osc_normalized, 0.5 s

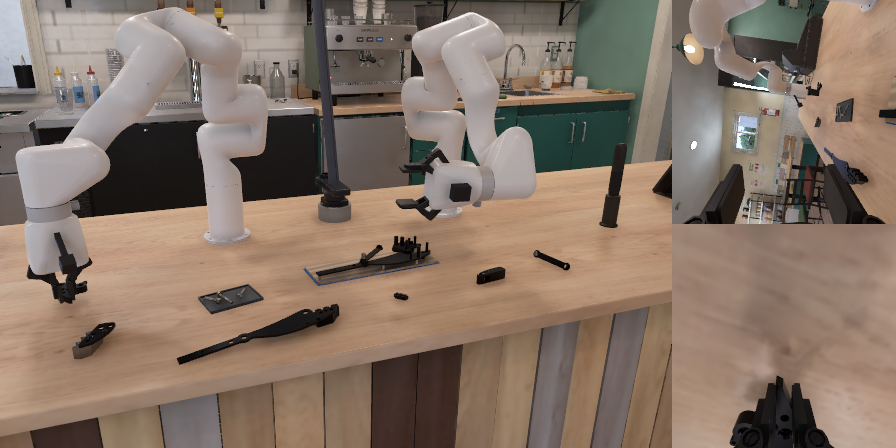R 377 -690 807, 1 0 -100, 33 -94 0, 13. L 481 5 979, -12 -99 2, -13 -1 -99, 70. Camera 1464 -474 1268, -90 29 -32, 31 95 -1

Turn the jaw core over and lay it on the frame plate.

[0.190, 0.287, 0.266, 0.232, 0.035, -0.108, 1.00, 0.024, -0.003, 0.010, 0.004, 0.475, -0.004, -0.57]
